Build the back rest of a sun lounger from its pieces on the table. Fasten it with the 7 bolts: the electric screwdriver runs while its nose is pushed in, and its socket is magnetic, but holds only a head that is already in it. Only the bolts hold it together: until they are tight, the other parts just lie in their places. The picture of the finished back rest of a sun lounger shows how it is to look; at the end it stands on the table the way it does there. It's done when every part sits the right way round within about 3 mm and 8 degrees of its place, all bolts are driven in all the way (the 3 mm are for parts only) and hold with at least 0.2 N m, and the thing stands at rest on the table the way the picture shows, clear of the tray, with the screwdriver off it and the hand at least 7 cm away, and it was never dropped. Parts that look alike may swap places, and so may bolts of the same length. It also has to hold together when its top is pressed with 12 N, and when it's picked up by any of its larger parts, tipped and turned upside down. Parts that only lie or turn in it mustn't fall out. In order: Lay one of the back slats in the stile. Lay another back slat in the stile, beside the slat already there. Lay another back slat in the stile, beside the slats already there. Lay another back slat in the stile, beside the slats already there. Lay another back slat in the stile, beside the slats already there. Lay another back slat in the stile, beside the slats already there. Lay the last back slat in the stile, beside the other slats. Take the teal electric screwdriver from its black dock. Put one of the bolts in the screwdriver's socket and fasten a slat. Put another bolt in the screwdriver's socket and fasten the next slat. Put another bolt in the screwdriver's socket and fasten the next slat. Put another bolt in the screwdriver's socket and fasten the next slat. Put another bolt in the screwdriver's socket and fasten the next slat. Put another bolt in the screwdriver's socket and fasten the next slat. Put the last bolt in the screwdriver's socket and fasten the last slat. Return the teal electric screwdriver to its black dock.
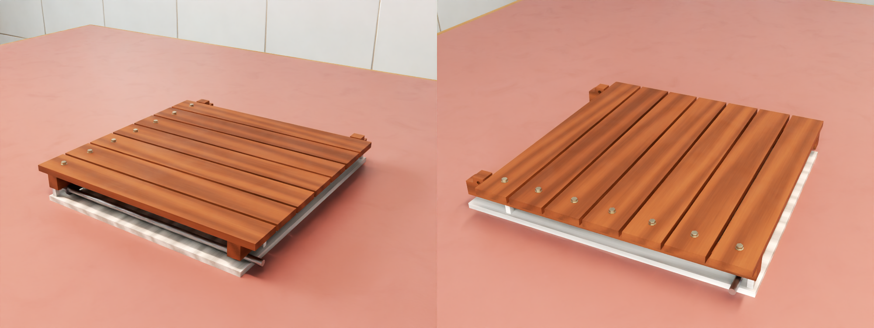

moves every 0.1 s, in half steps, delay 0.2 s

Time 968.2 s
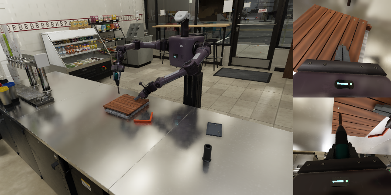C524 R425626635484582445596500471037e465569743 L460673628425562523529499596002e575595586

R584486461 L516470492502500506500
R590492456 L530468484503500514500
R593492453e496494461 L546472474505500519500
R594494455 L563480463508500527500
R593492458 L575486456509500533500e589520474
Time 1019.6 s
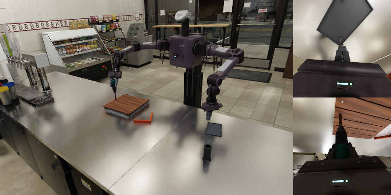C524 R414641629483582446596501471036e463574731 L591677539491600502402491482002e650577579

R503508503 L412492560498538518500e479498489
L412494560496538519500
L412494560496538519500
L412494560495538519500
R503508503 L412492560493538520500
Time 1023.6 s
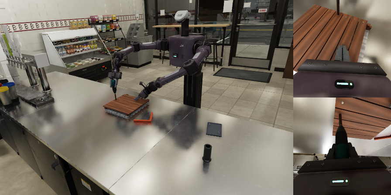C524 R414642629483582446596500471036e463574731 L460674628424561522529501596002e574594586

hold
hold
hold
hold
hold
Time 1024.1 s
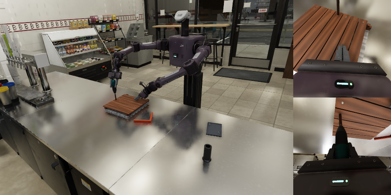C524 R414642629483582446596500471036e463574731 L460674628424561522529501596002e574594586

hold
hold
hold
hold
hold
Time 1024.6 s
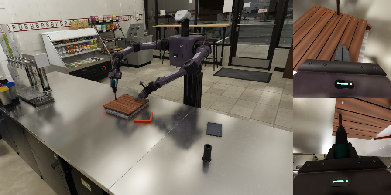C524 R414642629483582446596500471036e463574731 L460674628424561522529501596002e574594586

hold
hold
hold
hold
hold
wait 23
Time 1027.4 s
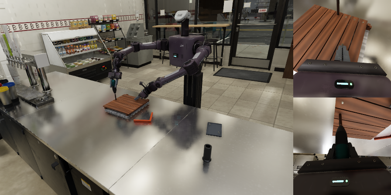C524 R414642629483582446596500471036e463574731 L460674628424561522529501596002e574594586

hold
hold
hold
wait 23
R504502500
R505496502
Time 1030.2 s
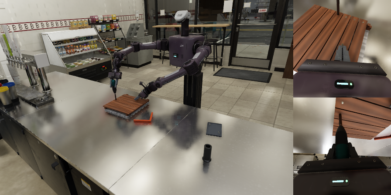C524 R414642629483582446596500471036e463574731 L460674628424561522529501596002e574594586

R503488503
R503476503499500498500 L504504499500500500500
R503452503
R509438501
R516438498
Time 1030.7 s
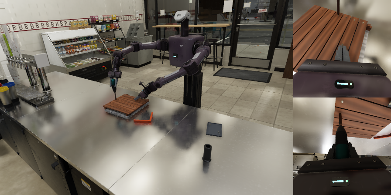C524 R414637629484582445596499471036e463572733 L460674628424561523529500596002e575595586

R529442491 L506502500
R547454484e500480496 L506496500
R569468478 L507488497
R585480471 L510476494501500504500
R595490468 L520470490503500507500
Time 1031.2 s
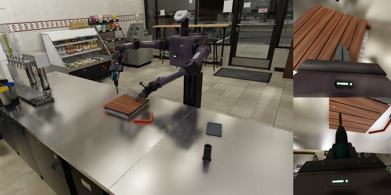C524 R424624626484582445596500471036e463567734 L460673628424561522529500596002e575593585

R598494464 L535468480504500516500
R598492464e499494470 L550472470507500523500
R600492465 L568482459509502529500
R598494466 L578488453509502535500
R597496467 L584492450510500537500
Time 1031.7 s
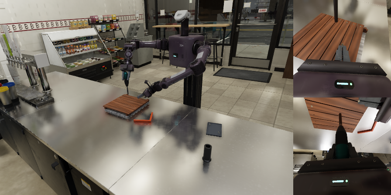C524 R450623616483582445596500471036e463567728 L471666621415547525529500596002e590594578

R595494468e504492449 L583492453512500536500
R595494469 L574492458510500532500
R595494469 L560494466506500526500
R592498471 L541496478505500518500
R582500475e516492440 L525498486504500511500
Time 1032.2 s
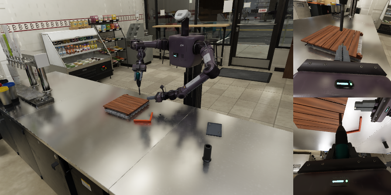C524 R476622606484582445596500471036e464566715 L491664608406518528529500596002e612600576

R567502480
R548502486
R529502493 L501498504
R514502499 L501498504
hold
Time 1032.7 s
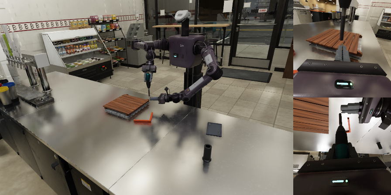C524 R492624600484582445596500471036e468565702 L494664606405512529529500596002e614602576

hold
hold
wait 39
R501500508
R502504512
R502506512
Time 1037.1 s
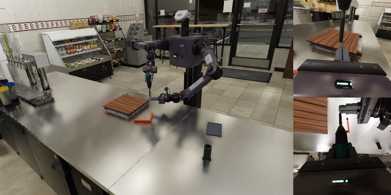C524 R493624600484582445596499471036e468565702 L494664606405513529529500596002e614602576

R501506508
R502506506
R502502506
R500500506
R498498507
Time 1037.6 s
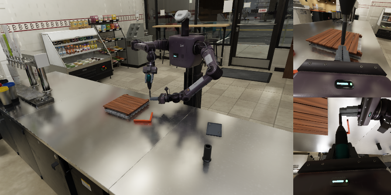C524 R493626601484582445596500471036e467566703 L494664606405513529529500596002e614602576

R497498503
R497500499
R501500497
R506498498
R507498502
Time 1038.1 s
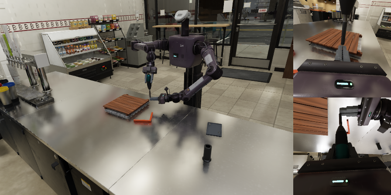C524 R493626601484582445596499471036e467566703 L494664606405513528529500596002e614602576

R507498506
R503498507
R501500508
R498500505
R498500501
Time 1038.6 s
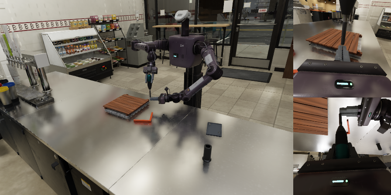C524 R493626601483582445596500471036e467566703 L494664606405513529529500596002e614602576

hold
hold
hold
hold
hold
